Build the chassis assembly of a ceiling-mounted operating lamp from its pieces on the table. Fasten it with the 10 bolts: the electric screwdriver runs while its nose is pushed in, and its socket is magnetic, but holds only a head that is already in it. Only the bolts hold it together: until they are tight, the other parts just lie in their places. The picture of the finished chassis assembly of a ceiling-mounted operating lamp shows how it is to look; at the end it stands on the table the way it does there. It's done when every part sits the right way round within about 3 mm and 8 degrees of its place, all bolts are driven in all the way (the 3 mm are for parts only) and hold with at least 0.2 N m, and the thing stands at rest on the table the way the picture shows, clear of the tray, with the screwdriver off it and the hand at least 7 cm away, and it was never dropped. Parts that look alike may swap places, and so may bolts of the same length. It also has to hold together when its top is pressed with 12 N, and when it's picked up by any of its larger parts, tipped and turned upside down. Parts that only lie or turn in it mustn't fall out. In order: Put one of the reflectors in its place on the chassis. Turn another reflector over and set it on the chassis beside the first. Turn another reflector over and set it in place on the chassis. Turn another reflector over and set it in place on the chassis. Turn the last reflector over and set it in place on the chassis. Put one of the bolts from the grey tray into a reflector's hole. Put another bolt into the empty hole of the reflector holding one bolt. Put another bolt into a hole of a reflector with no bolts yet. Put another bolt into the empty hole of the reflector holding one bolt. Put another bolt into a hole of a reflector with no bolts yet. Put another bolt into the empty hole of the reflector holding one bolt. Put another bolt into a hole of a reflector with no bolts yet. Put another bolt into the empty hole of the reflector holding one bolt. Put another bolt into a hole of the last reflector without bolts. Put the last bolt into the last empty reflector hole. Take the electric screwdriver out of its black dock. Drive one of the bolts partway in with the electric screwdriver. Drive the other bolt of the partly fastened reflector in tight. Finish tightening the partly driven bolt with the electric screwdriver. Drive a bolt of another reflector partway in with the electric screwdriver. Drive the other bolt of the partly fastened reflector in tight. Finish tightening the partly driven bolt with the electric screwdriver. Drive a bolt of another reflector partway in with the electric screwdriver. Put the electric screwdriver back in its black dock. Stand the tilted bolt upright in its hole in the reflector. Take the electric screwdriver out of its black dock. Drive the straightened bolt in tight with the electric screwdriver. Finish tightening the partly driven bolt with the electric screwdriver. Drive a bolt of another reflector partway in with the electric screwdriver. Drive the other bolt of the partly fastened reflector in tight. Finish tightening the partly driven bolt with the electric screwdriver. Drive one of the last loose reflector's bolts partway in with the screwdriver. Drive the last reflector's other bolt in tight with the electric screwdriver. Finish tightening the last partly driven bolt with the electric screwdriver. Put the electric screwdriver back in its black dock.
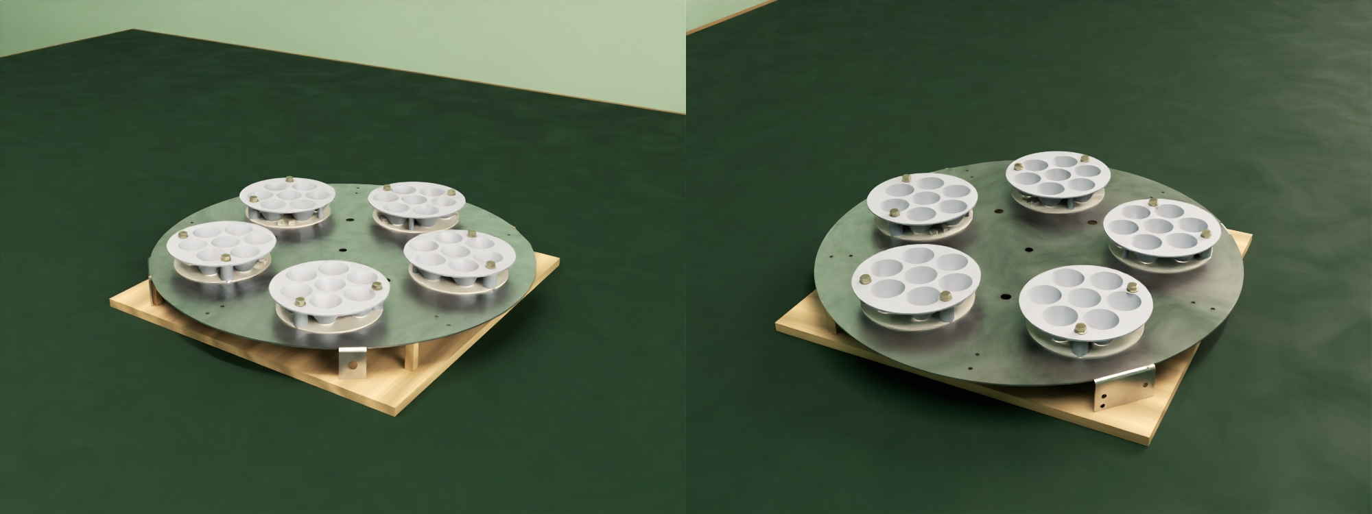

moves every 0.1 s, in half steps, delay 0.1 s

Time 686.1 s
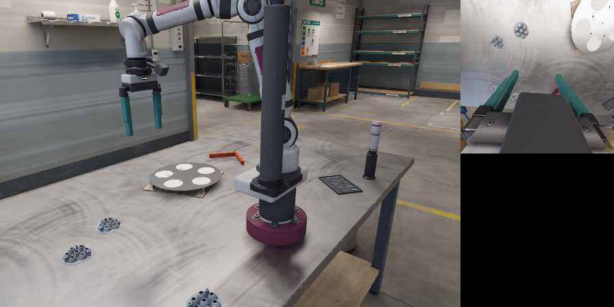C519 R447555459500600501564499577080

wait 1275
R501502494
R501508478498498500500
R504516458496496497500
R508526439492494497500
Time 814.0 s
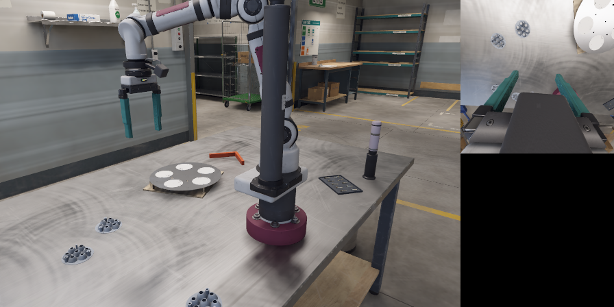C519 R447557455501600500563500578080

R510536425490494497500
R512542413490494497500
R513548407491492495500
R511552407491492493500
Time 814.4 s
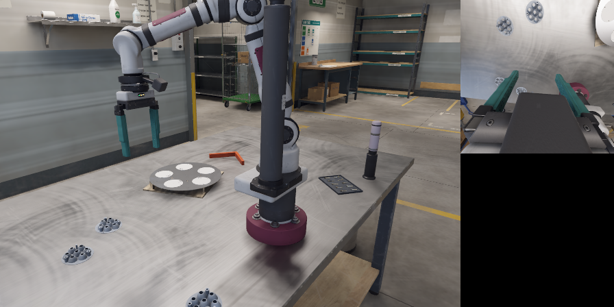C519 R450565439503600495559502581080

R509554406489492492500
R508554408489492492500
R508556412491494493500
R508556412491494493500
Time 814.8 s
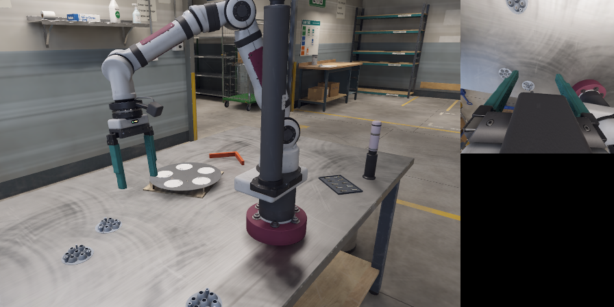C519 R452576419510599490554503584080

R508558410491492493500
R508560410493492493500
R508560412493494493500
R509560416493494491500
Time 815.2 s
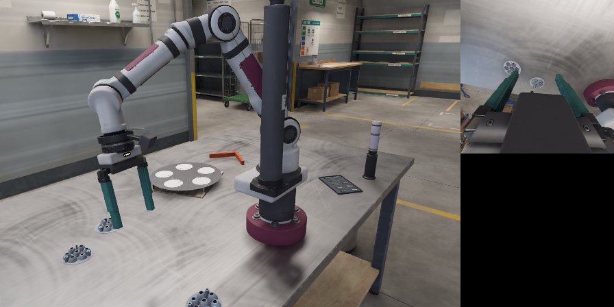C519 R454589400517598487550502587080

R511560419495494491500
R509562416495492491500
R509564418495492491500
R510566425495494491500
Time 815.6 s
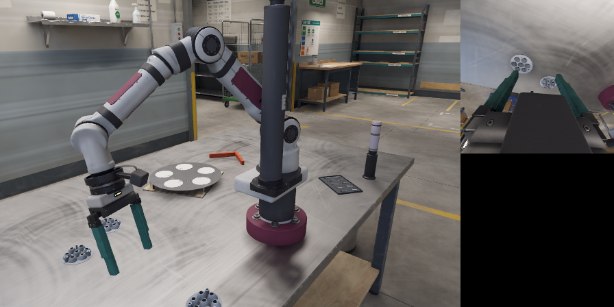C519 R456602383525596487545500589080

R511564435497496494500
R509562449497496495500
R507554463497498495500
R503540480
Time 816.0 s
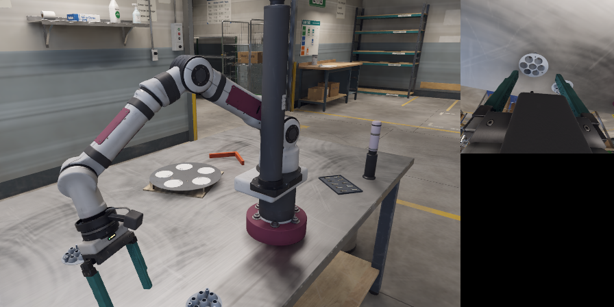C519 R459616370531594487542499591080

R499526494
R498514498
hold
hold
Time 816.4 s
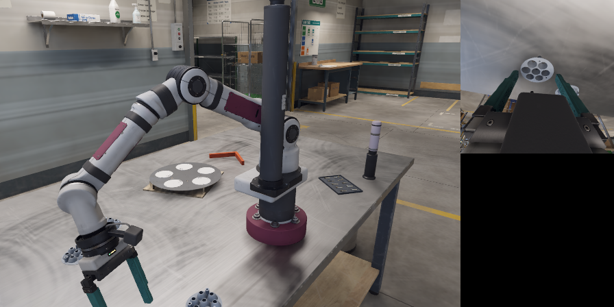C519 R459621368532594486542499591080

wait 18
R500502500
R500506500
R500510500
R500514500
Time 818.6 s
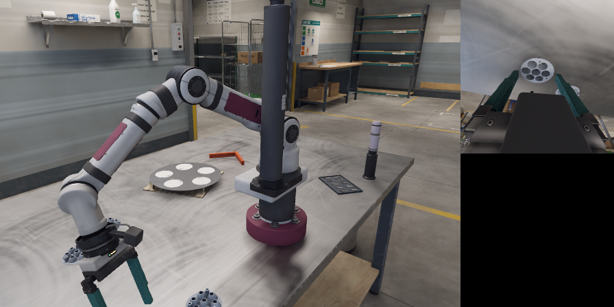C519 R459621368531594486542499591080

R500514500
R500512500500498500490
hold
hold
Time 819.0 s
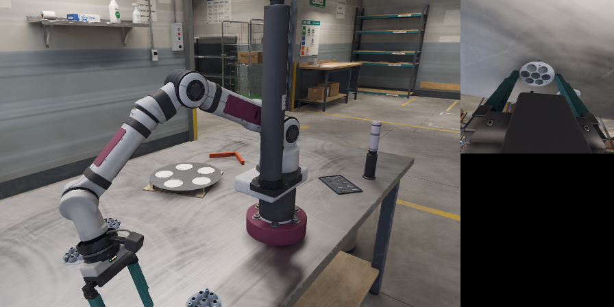C519 R459624368532594486541499591080

hold
hold
R500500500500500500495
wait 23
R500498498
R500492498
R500484500
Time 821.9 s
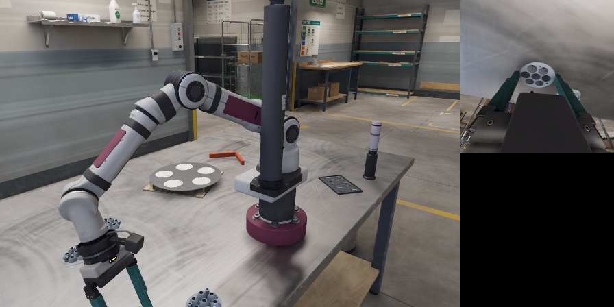C519 R459624368531594487541499591074

R497474504500502500500
R492464513500506500500
R486458528500508500500
R477462547502514500500
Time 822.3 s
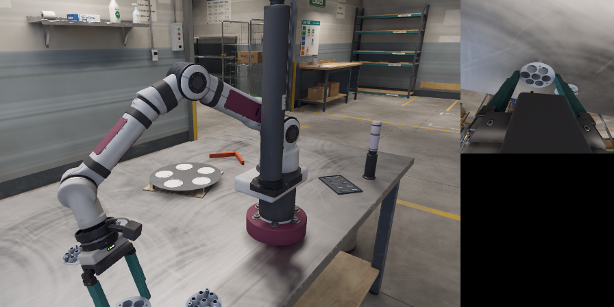C519 R458618370531594485544500590074

R471472567502520500500
R467478580500526500500
R466482590502528498500
R465484594502528498500
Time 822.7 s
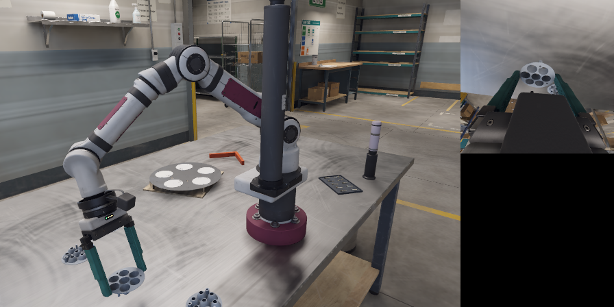C519 R451612385527594480558501582074

R469488597502530500500
R474492599502530500500
R480494600502528500500
R482494603502528500500
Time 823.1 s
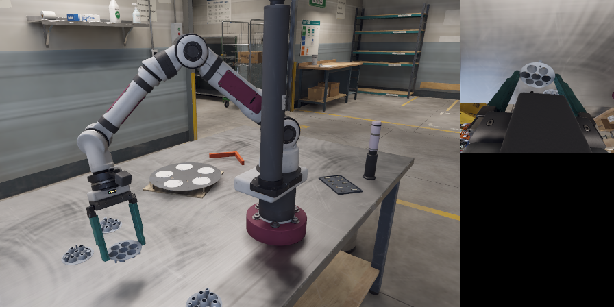C519 R445609406523594474574501567074

R486494603504530501500
R490496604504530501500
R496496604502530500500
R502494603502530498500
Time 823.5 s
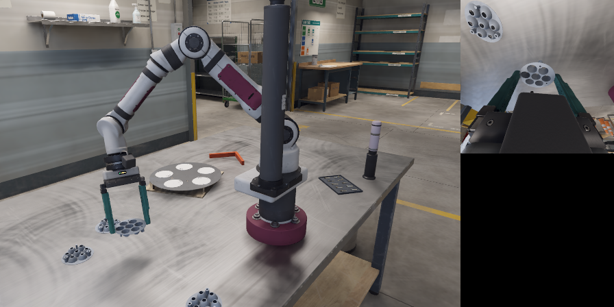C519 R442608427516594470587501549074

R506492604502530498500
R510494604502530500500
R512496605502530500500
R516498605504530499500
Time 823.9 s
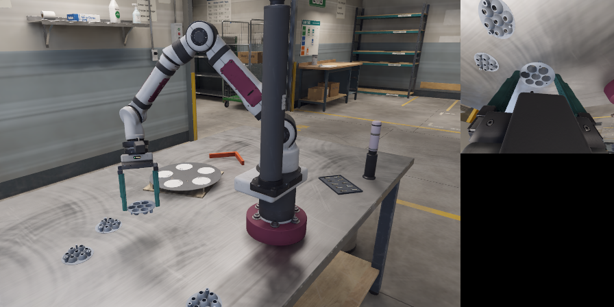C519 R443606450508594467596502528074

R518498603504530499500
R520498602502532500500
R527498601502532498500
R533500599502532498500
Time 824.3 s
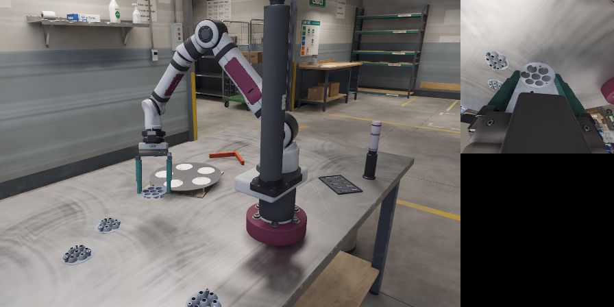C519 R447605472500594466600502505074

R535502596502532498500
R540502594504532499500
R544502593504532499500
R548502589502532500500
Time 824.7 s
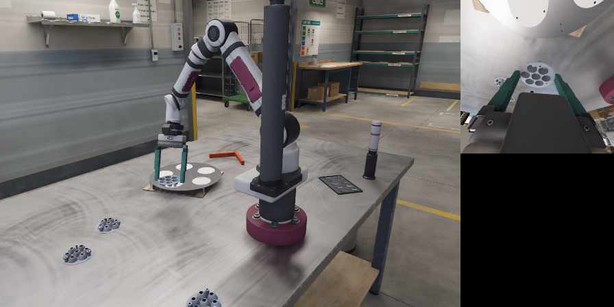C519 R455605492493594468598501481074

R553506586502534500500
R557510584502534498500
R557512582502534498500
R555518574502530498500
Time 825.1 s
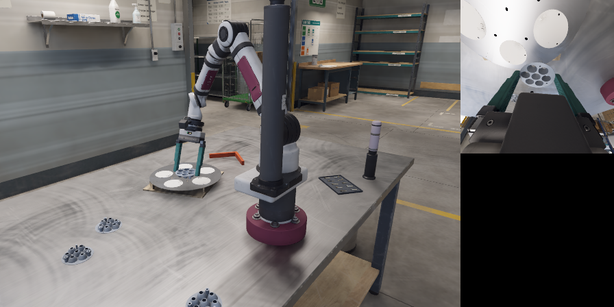C519 R466607510484594470591502458074

R546524563502526498500
R534528545502518498500
R521530527502510498500
R510528514502506498500
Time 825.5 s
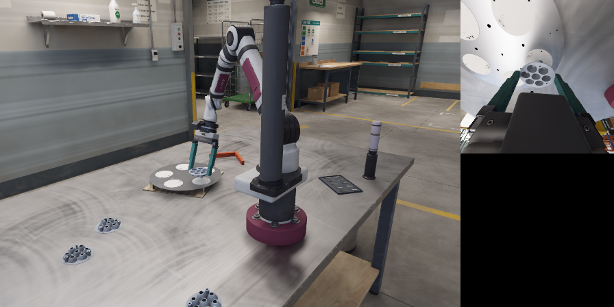C519 R475612522480594474582502443074

R505520505
R502510502
R500504500
hold
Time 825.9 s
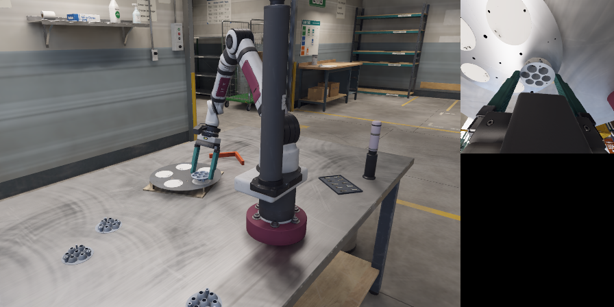C519 R476615523480595475581502442074

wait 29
R500504500
R500508500
R498508500
R498506500500500502500
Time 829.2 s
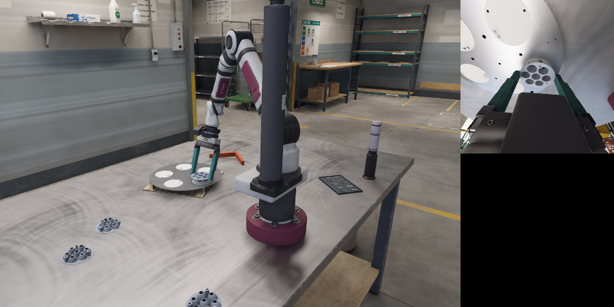C519 R476616523480595475581502442074

R500504500
hold
hold
R500500500
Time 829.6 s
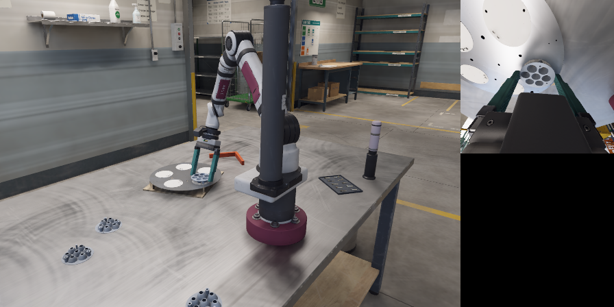C519 R476617523479594475581502442074

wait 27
R500502500
R500504500500500500514
R500504500
hold
hold
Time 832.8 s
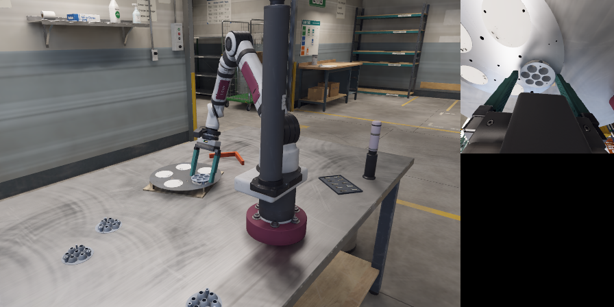C519 R476618523479594475581502442080

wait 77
R500498500
R500494500
R500488500
R502480500
R509474507498500500500
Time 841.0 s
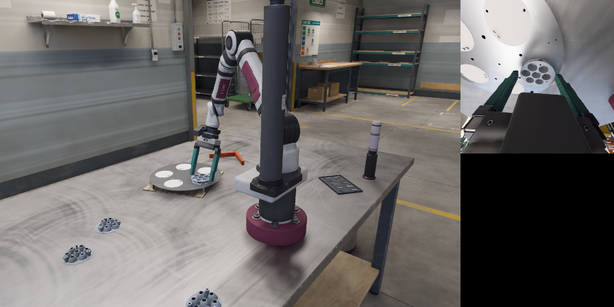C519 R476616523479594475581502442080

R524470515494502501500
R541470528490506503495
R556474536487508504500
R570482546485508504492
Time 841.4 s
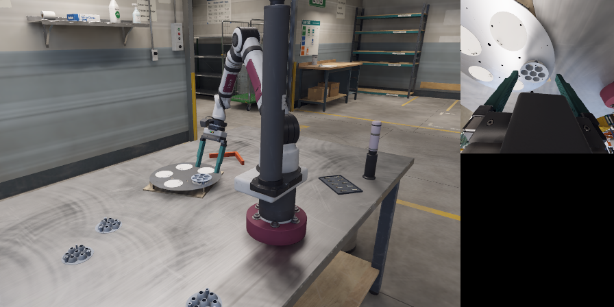C519 R482610527477593470580501439076

R580490551483510506500
R586496554483512508500
R587502554483512510500
R586506554482510512496
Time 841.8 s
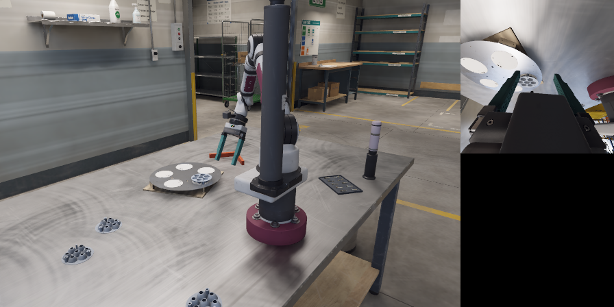C519 R499607538469587461575497433072

R584510554484510512500
R580514553486512514500
R580516553488514515500
R576520553490514515500
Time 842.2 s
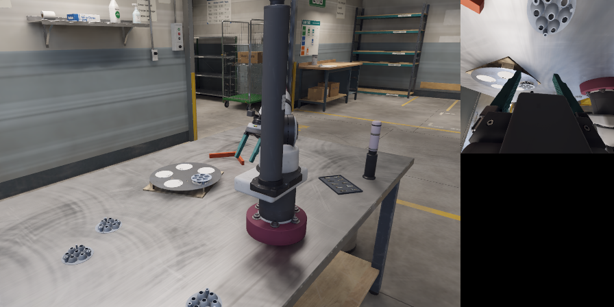C519 R517609550456577454569496428068

R572524550492512515500
R561528543494510515500
R546534532496508512500
R529536522497506508500
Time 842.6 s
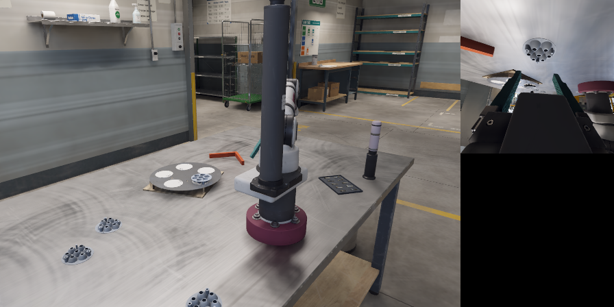C519 R531614560444569454563499422068

R515532512
R505522505
R502512502
hold
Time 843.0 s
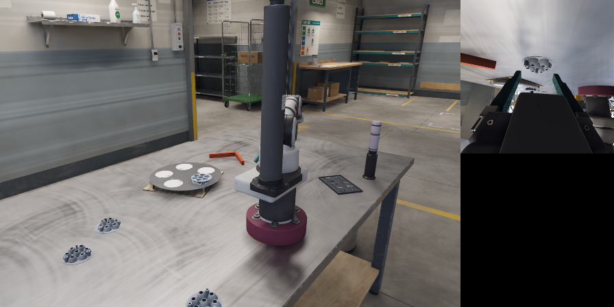C519 R534619562442567454562499421068

hold
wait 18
R500502500
R500506502
R500510502
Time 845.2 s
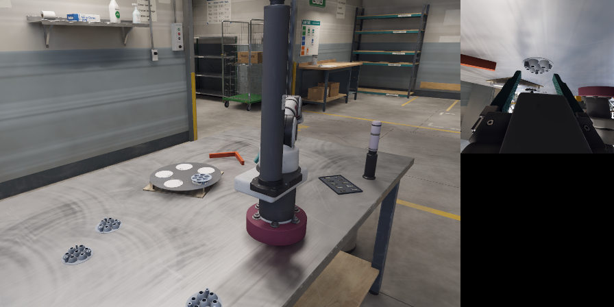C519 R534620562442567454562499421068

R500516502
R500518500
R500516500500502500485
R500512500
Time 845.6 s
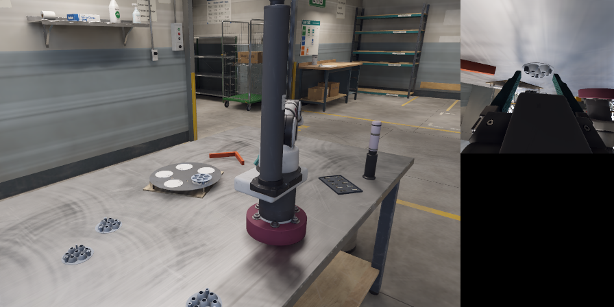C519 R533622563442567454562499421068

hold
hold
hold
R500502500502498500495
hold
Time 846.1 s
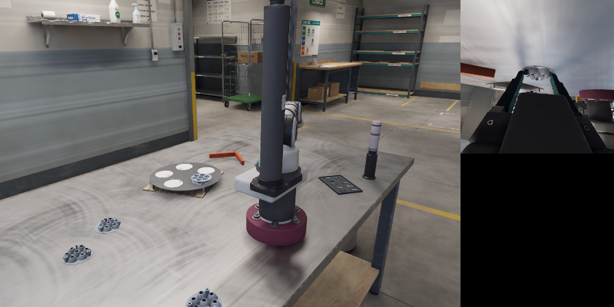C519 R533624562441567454561499421057

hold
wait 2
R502502502
hold
hold
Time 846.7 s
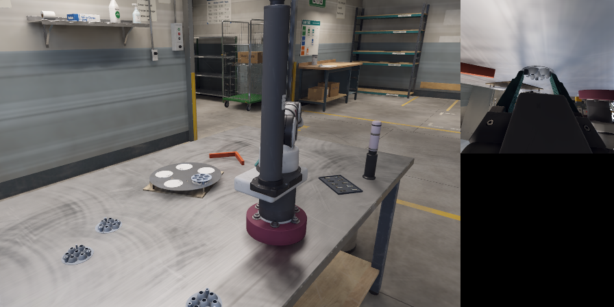C519 R533624562442567454561499421056

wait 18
R500500500
R502496500
R502490502
R500478500500500498500
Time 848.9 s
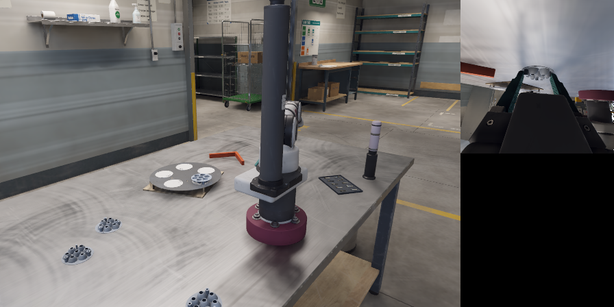C519 R534623563442567454562500421057

R500468498503500494500
R502462498508500489500
R502462498512500484500
R505466497517500478500
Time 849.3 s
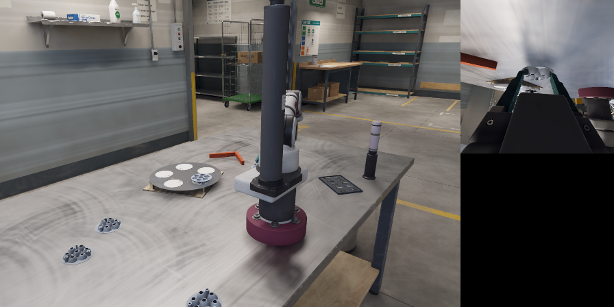C519 R534617563444571457561500421057

R506474497522500473500
R508480497524500469500
R508484497524500469500
R510488497524500469500
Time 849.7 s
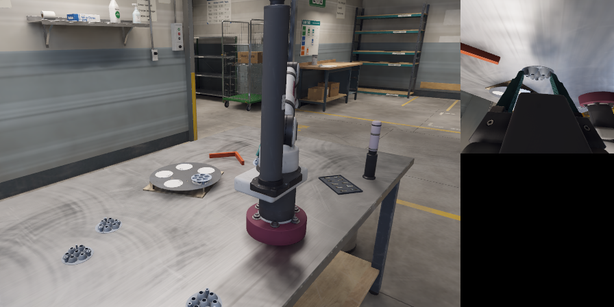C519 R535612562459586470561501421057

R512490498523500467500
R512490500523500467500
R510490499525498467500
R512490500525498467500
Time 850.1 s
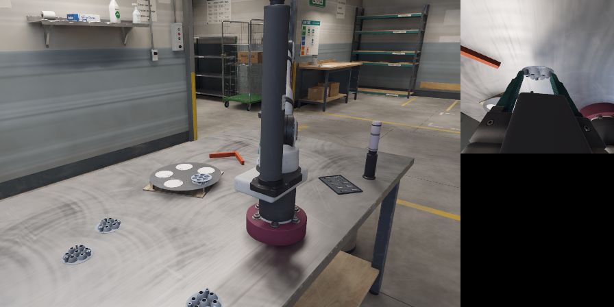C519 R537610562481597487561501421057

R512492500523500467500
R512494500522500469500
R512496498522500469500
R512496498522500469500
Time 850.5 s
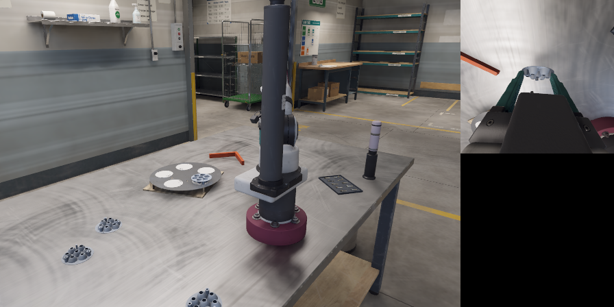C519 R540608561505600505562501421057

R510496499522500471500
R508498499520502472500
R506500497520502472500
R506500497520500472500
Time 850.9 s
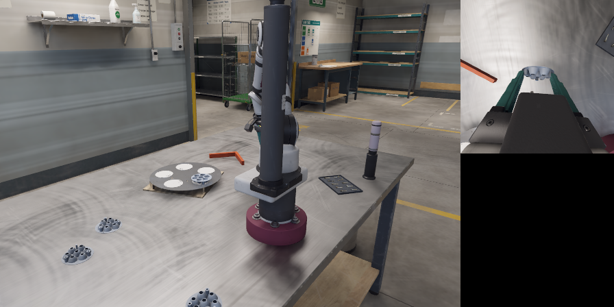C519 R542607561526594521562501421057

R508502499520500472500
R508504499520502470500
R508506497522502471500
R508510499522500471500
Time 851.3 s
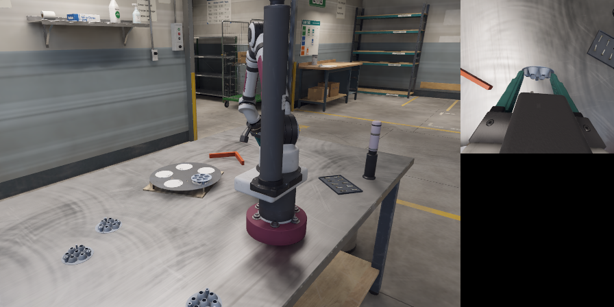C519 R544608561544583534562499421057

R506516501520498472500
R504520501517500480500
R502520498512500485500
R500518500
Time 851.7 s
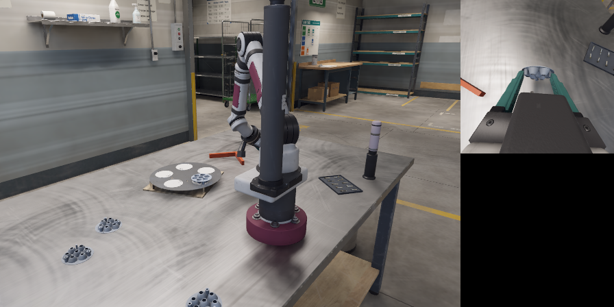C519 R545611561558567545562500421057

R500514500
R500506500500500500500
hold
hold
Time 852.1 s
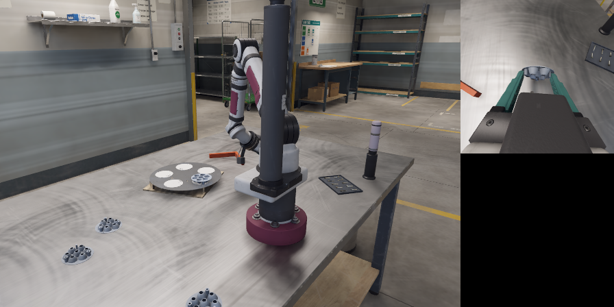C519 R545614561561564547562500421057

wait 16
R500502500
R502506500
R502512498
R495512493
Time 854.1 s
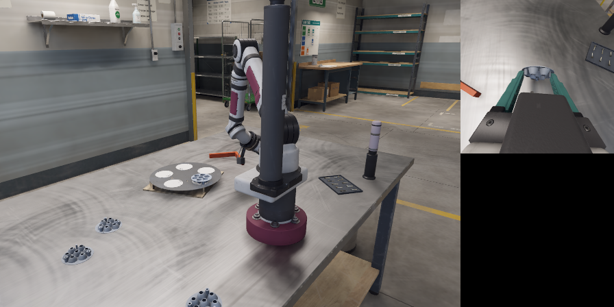C519 R545615561561564547562500421057

R485508488
R480508485
R478508483
R478510485
